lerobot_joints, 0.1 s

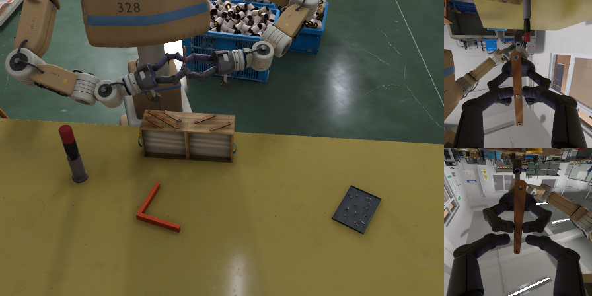R joints 52 27 -72 91 0 36 -30, 400 57 1090, 0 95 31, -100 0 0, 23, tips 0 -20 130, 0 19 131. L joints 70 48 -86 101 -6 37 -23, 400 45 1067, -2 -100 -3, 100 -2 1, 8, tips 0 13 129, 0 -12 130. Torso joints 496. Base. Camera 1437 -134 1781, -69 20 -70, 27 96 1
{"right_j1.pos": 51.8, "right_j2.pos": 26.8, "right_j3.pos": -72.5, "right_j4.pos": 91.5, "right_j5.pos": -0.2, "right_j6.pos": 35.6, "right_j7.pos": -30.3, "right_grip.pos": 18, "right_thumb_x.pos": 0.0, "right_thumb_y.pos": -20.3, "right_thumb_z.pos": 129.9, "right_index_x.pos": 0.0, "right_index_y.pos": 19.4, "right_index_z.pos": 130.9, "left_j1.pos": 70.0, "left_j2.pos": 47.9, "left_j3.pos": -85.8, "left_j4.pos": 101.3, "left_j5.pos": -6.4, "left_j6.pos": 37.1, "left_j7.pos": -22.6, "left_grip.pos": 7, "left_thumb_x.pos": 0.0, "left_thumb_y.pos": 12.9, "left_thumb_z.pos": 129.3, "left_index_x.pos": 0.0, "left_index_y.pos": -12.2, "left_index_z.pos": 130.2, "t1.pos": 496.3, "forward.pos": 0.0, "left.pos": 0.0, "turn_left.pos": 0.0}

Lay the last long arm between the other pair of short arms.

{"right_j1.pos": 51.2, "right_j2.pos": 28.6, "right_j3.pos": -72.2, "right_j4.pos": 91.8, "right_j5.pos": -0.1, "right_j6.pos": 37.2, "right_j7.pos": -30.3, "right_grip.pos": 20, "right_thumb_x.pos": 0.0, "right_thumb_y.pos": -21.1, "right_thumb_z.pos": 129.9, "right_index_x.pos": 0.0, "right_index_y.pos": 20.2, "right_index_z.pos": 130.9, "left_j1.pos": 70.3, "left_j2.pos": 48.0, "left_j3.pos": -85.9, "left_j4.pos": 101.3, "left_j5.pos": -6.9, "left_j6.pos": 37.1, "left_j7.pos": -22.3, "left_grip.pos": 0, "left_thumb_x.pos": 0.0, "left_thumb_y.pos": 11.0, "left_thumb_z.pos": 127.9, "left_index_x.pos": 0.0, "left_index_y.pos": -8.2, "left_index_z.pos": 128.6, "t1.pos": 496.3, "forward.pos": 0.0, "left.pos": 0.0, "turn_left.pos": 0.0}
